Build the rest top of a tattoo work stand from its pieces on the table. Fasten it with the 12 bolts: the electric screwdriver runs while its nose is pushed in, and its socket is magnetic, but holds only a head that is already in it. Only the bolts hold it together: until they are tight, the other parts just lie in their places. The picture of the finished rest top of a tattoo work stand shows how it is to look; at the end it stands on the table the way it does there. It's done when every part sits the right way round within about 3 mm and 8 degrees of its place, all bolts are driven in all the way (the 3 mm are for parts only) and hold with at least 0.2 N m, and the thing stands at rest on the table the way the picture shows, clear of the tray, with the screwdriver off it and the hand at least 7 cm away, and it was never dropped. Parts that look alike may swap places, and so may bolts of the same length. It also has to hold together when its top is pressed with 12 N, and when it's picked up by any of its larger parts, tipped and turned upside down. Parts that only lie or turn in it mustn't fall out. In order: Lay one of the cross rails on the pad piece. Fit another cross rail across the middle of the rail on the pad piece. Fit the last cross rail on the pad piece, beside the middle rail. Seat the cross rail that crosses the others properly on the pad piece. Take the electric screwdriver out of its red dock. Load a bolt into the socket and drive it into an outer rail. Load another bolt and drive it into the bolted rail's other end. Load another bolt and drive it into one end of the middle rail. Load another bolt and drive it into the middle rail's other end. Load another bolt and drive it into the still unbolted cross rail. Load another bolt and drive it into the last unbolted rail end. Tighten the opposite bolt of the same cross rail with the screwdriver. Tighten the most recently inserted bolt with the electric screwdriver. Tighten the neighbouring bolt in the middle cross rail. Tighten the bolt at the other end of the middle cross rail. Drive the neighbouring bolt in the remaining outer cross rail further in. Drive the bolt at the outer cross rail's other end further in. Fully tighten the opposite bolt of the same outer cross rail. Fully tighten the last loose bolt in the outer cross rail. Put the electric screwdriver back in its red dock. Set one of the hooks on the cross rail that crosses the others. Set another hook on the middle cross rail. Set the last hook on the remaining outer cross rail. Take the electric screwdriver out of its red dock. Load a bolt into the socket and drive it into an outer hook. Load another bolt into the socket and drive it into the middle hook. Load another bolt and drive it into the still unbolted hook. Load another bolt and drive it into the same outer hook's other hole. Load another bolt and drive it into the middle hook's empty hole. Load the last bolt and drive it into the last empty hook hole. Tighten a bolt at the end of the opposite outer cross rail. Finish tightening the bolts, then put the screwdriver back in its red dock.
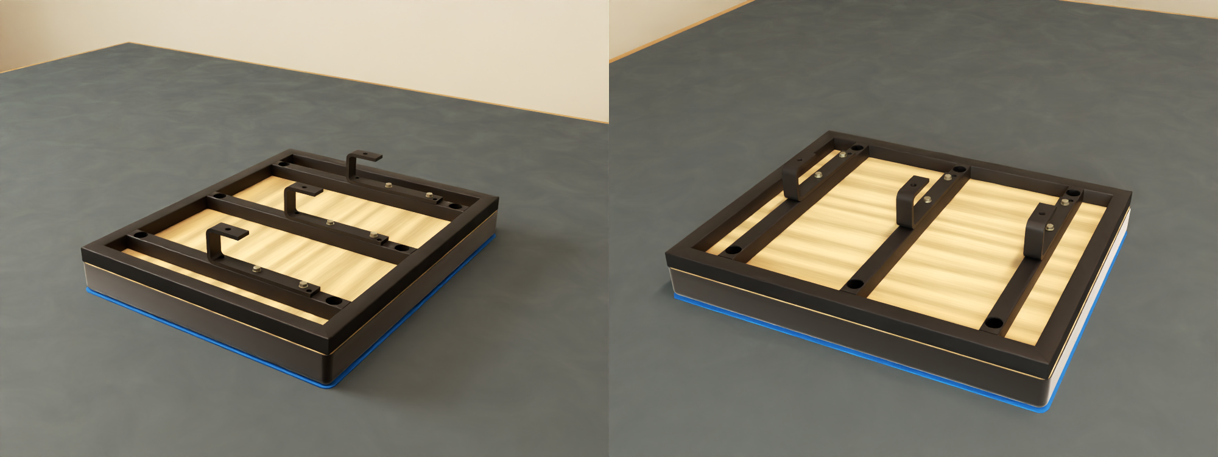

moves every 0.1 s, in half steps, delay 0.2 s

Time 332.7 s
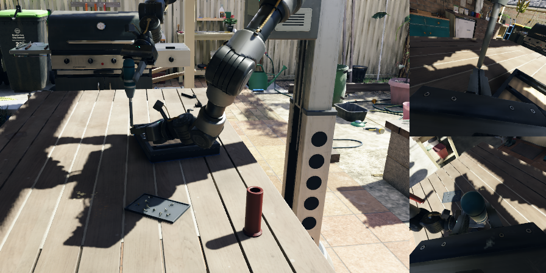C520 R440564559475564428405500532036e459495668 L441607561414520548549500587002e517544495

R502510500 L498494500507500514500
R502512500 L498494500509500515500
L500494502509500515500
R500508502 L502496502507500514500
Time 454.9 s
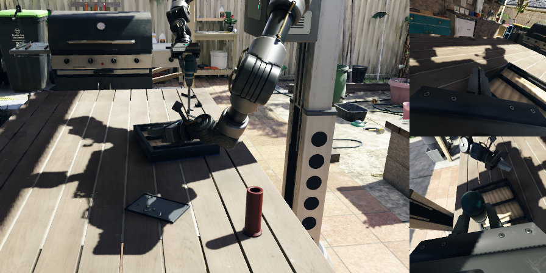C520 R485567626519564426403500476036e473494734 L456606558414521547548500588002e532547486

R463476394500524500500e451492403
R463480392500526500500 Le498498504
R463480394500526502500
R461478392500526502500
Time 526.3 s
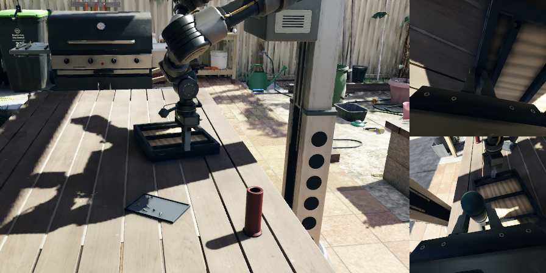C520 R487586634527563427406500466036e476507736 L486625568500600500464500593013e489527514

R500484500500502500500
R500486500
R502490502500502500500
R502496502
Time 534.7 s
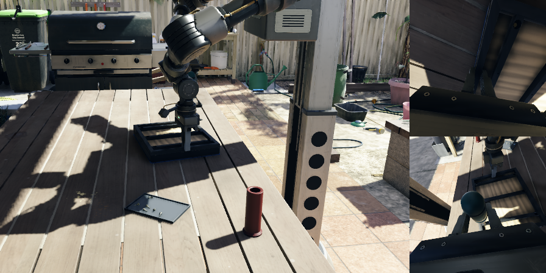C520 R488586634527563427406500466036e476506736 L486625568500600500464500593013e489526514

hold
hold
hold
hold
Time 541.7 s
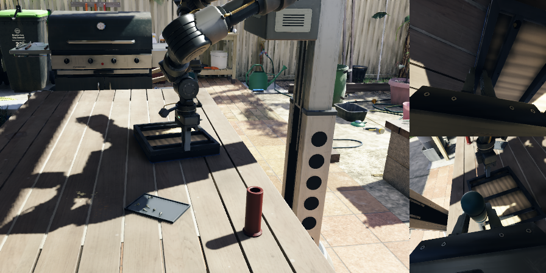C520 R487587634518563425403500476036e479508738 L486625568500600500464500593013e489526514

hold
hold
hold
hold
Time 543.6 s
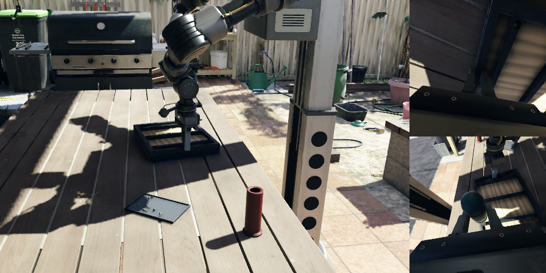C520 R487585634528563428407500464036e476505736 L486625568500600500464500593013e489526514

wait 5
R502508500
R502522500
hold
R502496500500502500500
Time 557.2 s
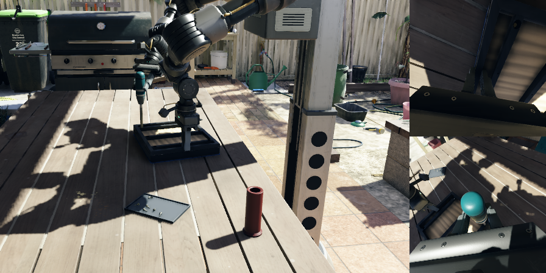C520 R439584615474563427406500534036e469511721 L486625568500600500464500593013e489526514

R504500502
R504500500
R504500498
hold
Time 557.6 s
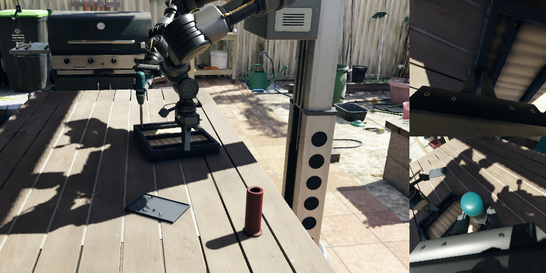C520 R439584616473563427406500534036e469512721 L486625568500600500464500593013e489526514

R500500496
hold
R498500496
R498498496
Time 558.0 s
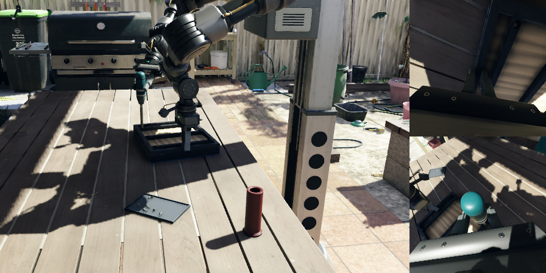C520 R439584615473563427406499534036e469511721 L486625568500600500464500593013e489526514

R496498498
hold
R496498500
R498498502
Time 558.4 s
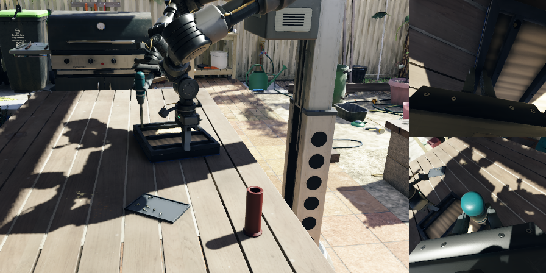C520 R439585615474564428406500534036e469511720 L486625568500600500464500593013e489526514

R498500504
R500500504
hold
R502500504
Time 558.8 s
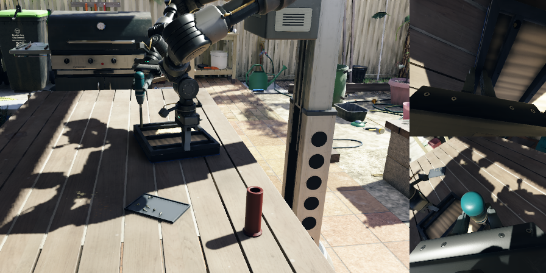C520 R438584616474563427406500534036e469511721 L486625568500600500464500593013e489526514

R504500504
hold
R506500502
R506500500
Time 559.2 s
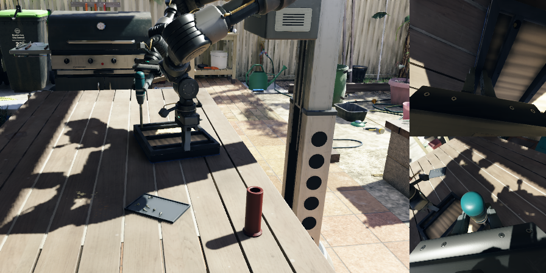C520 R439584616474563427406500534036e470512722 L486625568500600500464500593013e489526514

hold
R502500500
hold
R502502500
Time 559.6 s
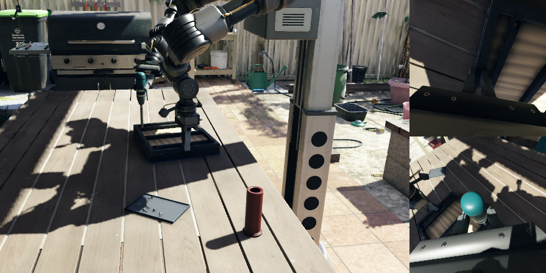C520 R439585616473563427406499534036e470512722 L486625568500600500464500593013e489526514

hold
R500502500
R500500500500500500500
R500502500
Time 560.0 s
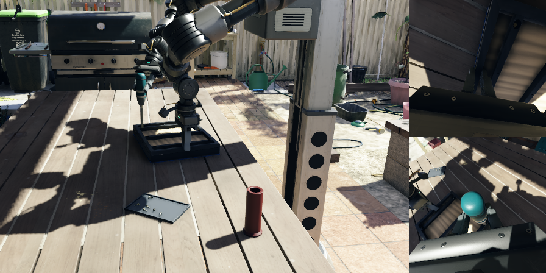C520 R439586616473563427406499534036e470513721 L486625568500600500464500593013e489526514

R502502502500500502500
hold
R500502502
hold
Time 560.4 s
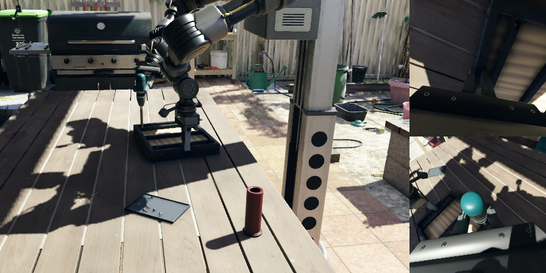C520 R439586616473563427406499534036e470513721 L486625568500600500464500593013e489526514

R500502500500500500500
R500500500
R502502500498500500500
R502504500498500498500
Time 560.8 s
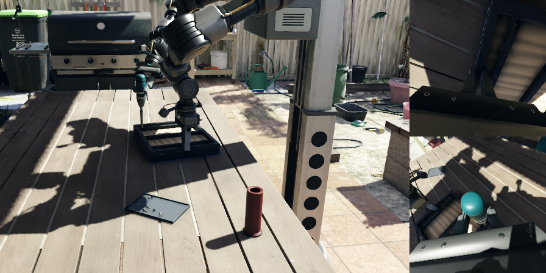C520 R439587616473563427406499534036e470513721 L486625568500600500464500593013e489526514

hold
R502502500500498498500
R502502500502498498500
hold
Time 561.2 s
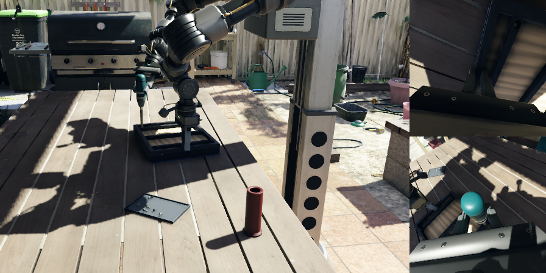C520 R439587616473563427406499534036e470514721 L486625568500600500464500593013e489526514

hold
hold
R500498500500500500500 L500500500
hold
R500498500
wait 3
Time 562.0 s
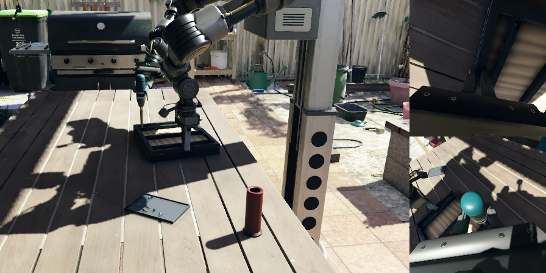C520 R439587616474563427406500533036e470513721 L486625568500600500464500593013e489526514

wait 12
R502496500500492500500
R502492500500486500500
R502490502500488500500
hold
hold
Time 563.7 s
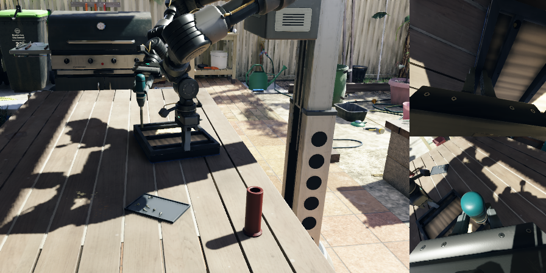C520 R439587616478563425404500528036e470513721 L486625568500600500464500593013e489526514

hold
R500500500
hold
R500508500
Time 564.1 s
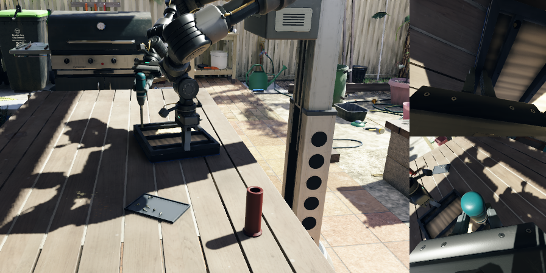C520 R439586616479563425404499527036e469512721 L486625568500600500464500593013e489526514

R502518500
R502510500500502500500
R502492500
R500498500500500500500
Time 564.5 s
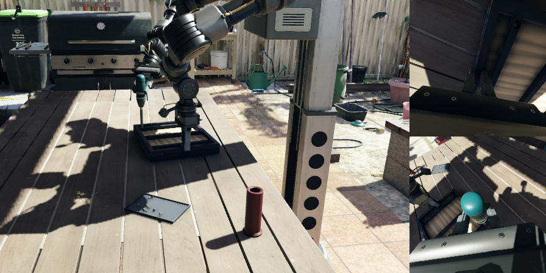C520 R439587616479563425404499527036e469513721 L486625568500600500464500593013e489526514

R500502500
hold
hold
hold
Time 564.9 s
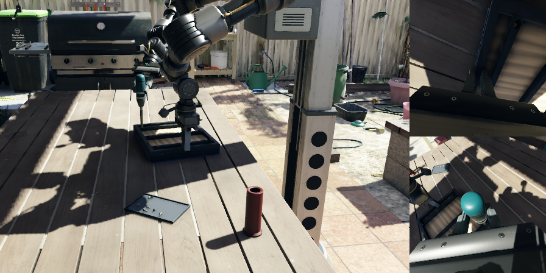C520 R439587616479563425404500527036e469513721 L486625568500600500464500593013e489526514

hold
hold
R500496500
R500492500500498500500
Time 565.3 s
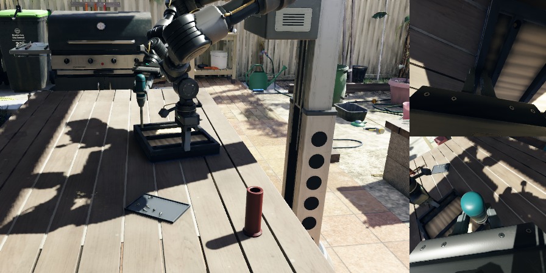C520 R439587616479563425404499527036e469513721 L486625568500600500464500593013e489526514

hold
hold
R500492500
hold
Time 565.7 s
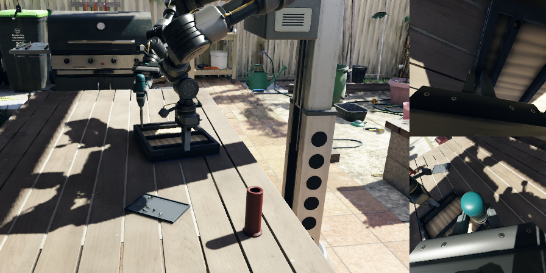C520 R439587616480563425403500526036e469512721 L486625568500600500464500593013e489526514

hold
hold
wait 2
L500498500
hold
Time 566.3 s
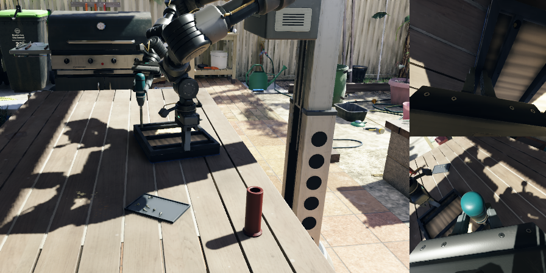C520 R439586616479563425403499526036e469512721 L486625568500600500464500593013e489526514

L500496500
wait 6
R502500500
R502510500
R502516500498502500500
R500504500
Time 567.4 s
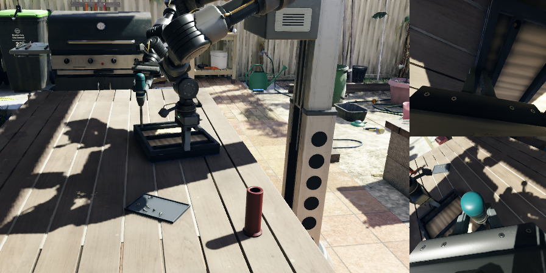C520 R439586616479563425403500526036e469512721 L486625568500600500464500593013e489526514

R500488500498502502500
R500500500500500500500 L500500500
hold
hold
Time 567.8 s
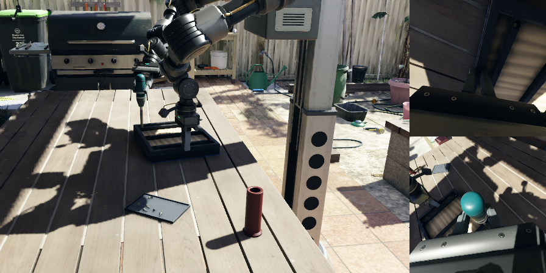C520 R439587616479563425404499527036e469513721 L486625568500600500464500593013e489526514

hold
hold
hold
R500498500
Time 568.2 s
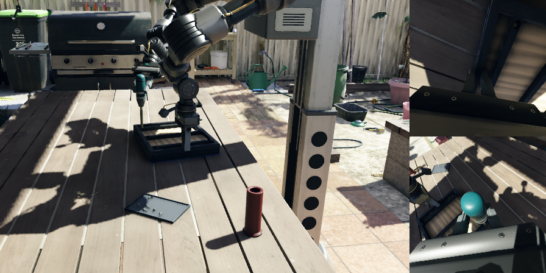C520 R439587616479563425404500526036e469513721 L486625568500600500464500593013e489526514

R500494500500502500500
R500492500
hold
hold
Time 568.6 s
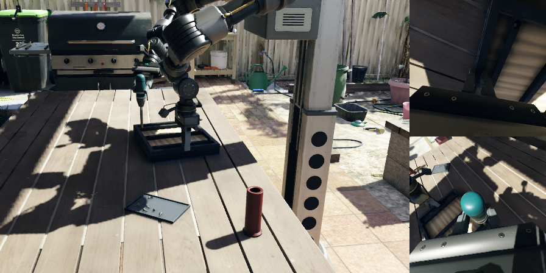C520 R439587616479563425404500527036e470513721 L486625568500600500464500593013e489526514

hold
hold
hold
hold
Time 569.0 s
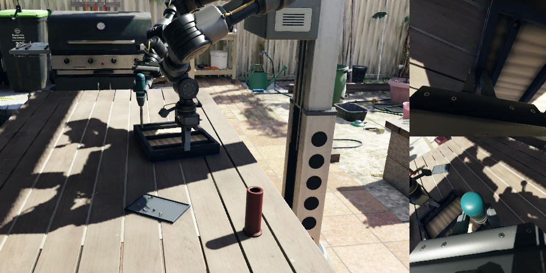C520 R439586616479563425404500527036e469512721 L486625568500600500464500593013e489526514

hold
L500498500
hold
L500496500
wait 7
R500502500
R502512500
R502512502
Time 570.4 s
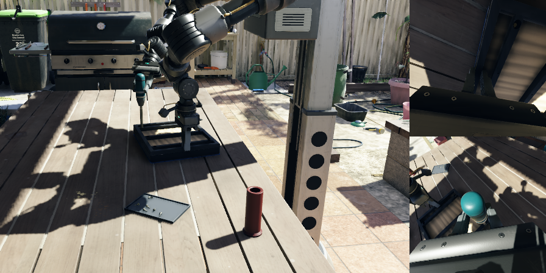C520 R439586616479563425404500527036e469512721 L486625568500600500464500593013e489526514

R502498502500502502500
R502490502
R500490500500504500500
hold
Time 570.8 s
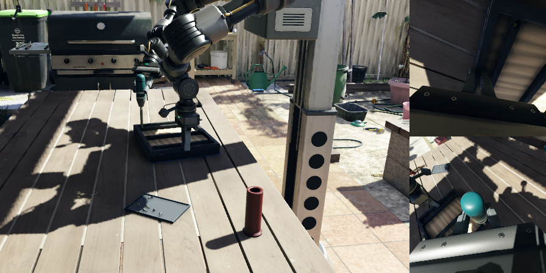C520 R439587616478563426404499528036e470513721 L486625568500600500465500593013e489526514

hold
hold
hold
hold
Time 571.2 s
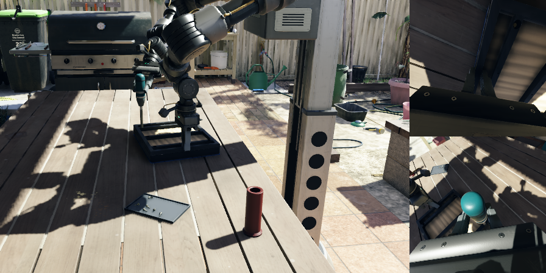C520 R439586616478563426404500529036e469512721 L486625568500600500465500593013e489526514

hold
R502504502
R502516502500502500500
hold
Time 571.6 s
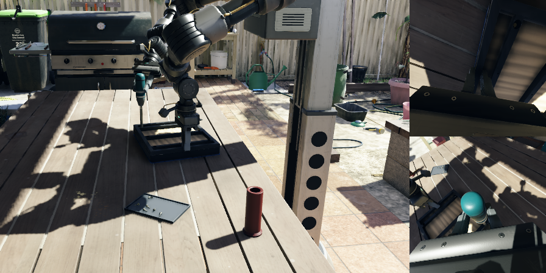C520 R439586616477563426404500529036e470513721 L486625568500600500465500593013e489526514

R500498500500502500500
R500488500500502500500
R500502500500500500500 L500500500
hold
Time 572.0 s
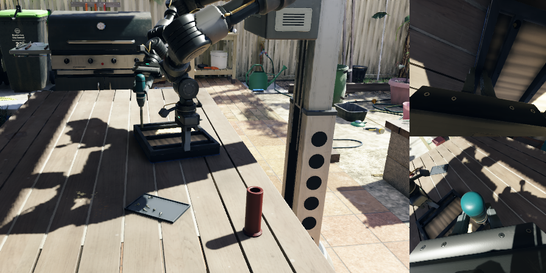C520 R439587616477563426404500530036e470513721 L486625568500600500465500593013e489526514

hold
hold
hold
hold
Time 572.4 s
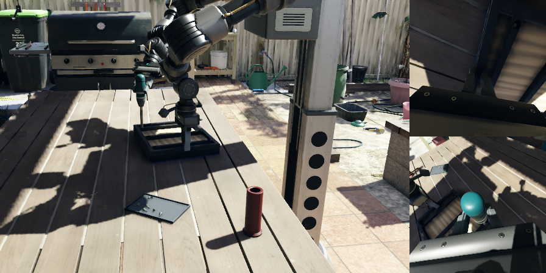C520 R439587616477563426404500529036e470513721 L486625568500600500465500594013e489526514

R500494500500498500500
R500484500500496500500
R500482500500496500500
hold
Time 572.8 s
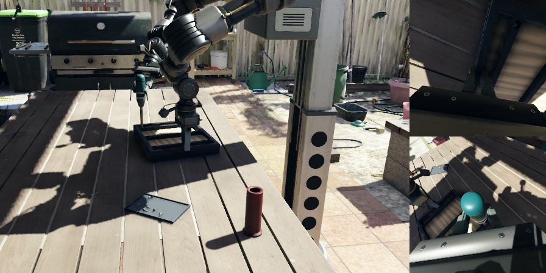C520 R439586616478563426404500528036e470513721 L486625568500600500465500593013e489526514

R502494502
hold
hold
hold
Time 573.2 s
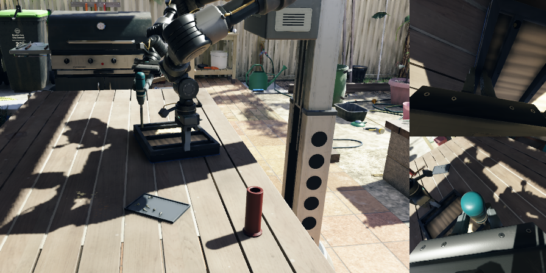C520 R439585616479563426404500527036e469512721 L486625568500600500465500593013e489526514

hold
hold
L500500500
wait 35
L500498500
L500496500
hold
hold
hold
hold
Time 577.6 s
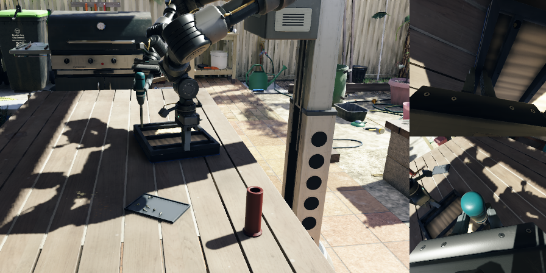C520 R439585616479563426404500527036e469512722 L486625568500600500465500593013e489526514

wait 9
R502498500500498500500
R502504500500490500500
R502508500498486500500
R500506500498488500500
hold
hold
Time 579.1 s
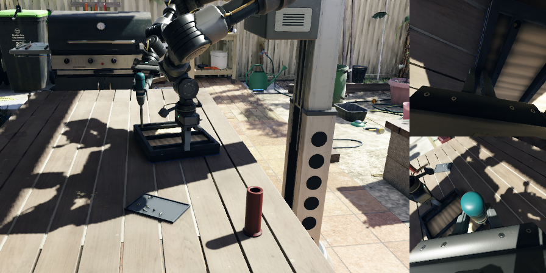C520 R439586616484563424402500521036e469512721 L486625568500600500465500594013e489526514

R502498500500500502500
hold
hold
R502500500
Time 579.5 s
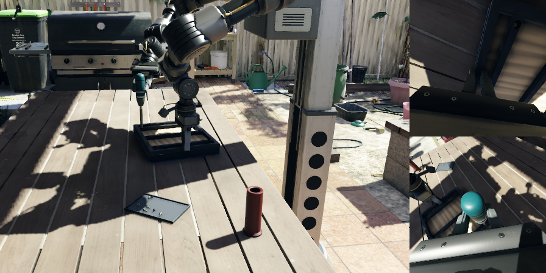C520 R439586616484563424402500520036e469512720 L486625568500600500465500594013e489526514

R502510500
R500520500
R500508500
R500490500
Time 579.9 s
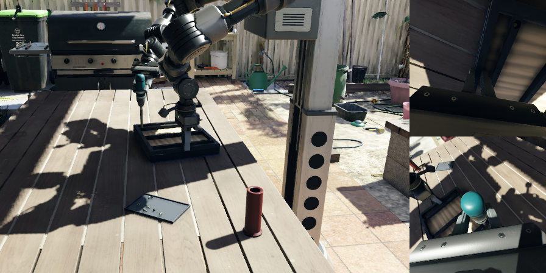C520 R439587616484563424402500520036e469512720 L486625568500600500465500594013e489526514

R500486500
hold
hold
hold
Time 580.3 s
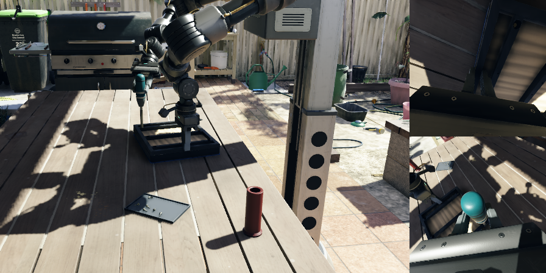C520 R439587616485563424402500520036e469512720 L486625568500600500465500594013e489526514

hold
hold
R502496502
R502500502
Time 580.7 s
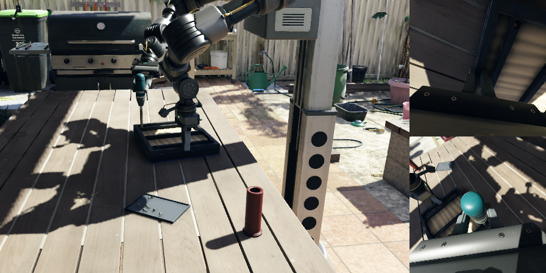C520 R439586616484563424402500520036e469512720 L486625568500600500465500594013e489526514

R500512500
R500522500
R500508500
R500488500
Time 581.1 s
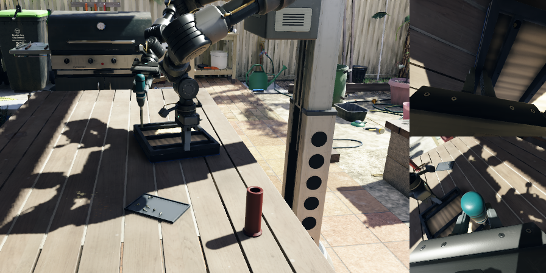C520 R439588616485563424402500520036e469513720 L486625568500600500465500594013e489526514

R500486500
hold
hold
hold
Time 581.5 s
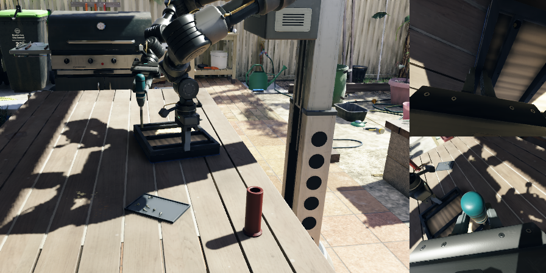C520 R439586616484563424402500520036e469512720 L486625568500600500465500594013e489526514

hold
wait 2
R500500502
R500510502
R500522502
